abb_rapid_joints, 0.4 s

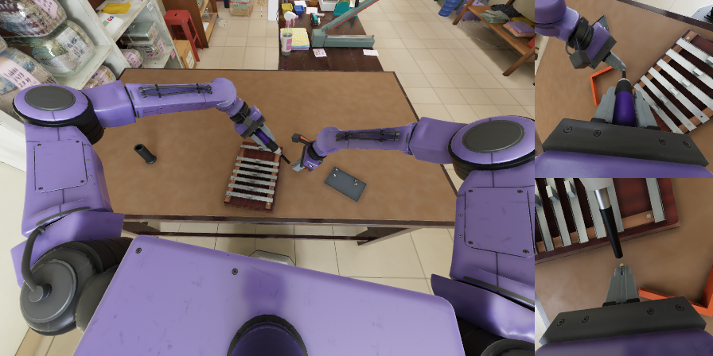R joints 104 16 41 85 -33 -36 138, 530 -33 41, 2 39 -92, 100 -5 0, 2. L joints 105 43 60 92 -26 -57 69, 538 93 170, -2 -63 -78, -51 68 -53, 31. Torso joints 741. Base. Camera 115 12 678, 47 9 -88, 19 -98 0
T_ROB_R: MoveAbsJ [104.4,15.9,41.1,85.0,-33.3,-36.4,137.6], vmax, fine, tool0;
T_ROB_R: g_MoveTo 1.6;
T_ROB_L: MoveAbsJ [104.7,43.1,60.3,91.9,-25.7,-56.8,69.1], vmax, fine, tool0;
T_ROB_L: g_MoveTo 31.0;
Set_torso [740.9];
Set_base [0.0,0.0,0.0];

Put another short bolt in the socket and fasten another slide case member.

T_ROB_R: MoveAbsJ [105.3,15.2,41.3,85.1,-32.6,-36.9,138.3], vmax, fine, tool0;
T_ROB_R: g_MoveTo 0.2;
T_ROB_L: MoveAbsJ [104.7,43.2,60.4,92.1,-25.6,-56.8,69.1], vmax, fine, tool0;
T_ROB_L: g_MoveTo 20.9;
